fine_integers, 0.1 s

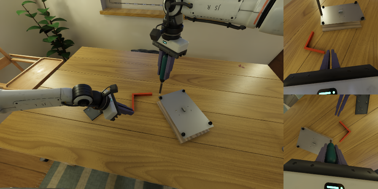R 561 -80 1011, -1 1 -100, 78 62 0, 31. L 464 72 843, 27 -54 -80, -89 -45 0, 7. Base. Camera 148 3 1351, 65 2 -76, 4 -100 0
56082,-7995,101114,-13622,-28213,-56,3077,46444,7185,84336,22950,-14204,7727,710,0,0,0

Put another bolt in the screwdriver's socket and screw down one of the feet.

57726,-9528,99714,-13301,-28495,3,48,47082,8759,84324,24797,-13460,6596,855,3,-2,-1
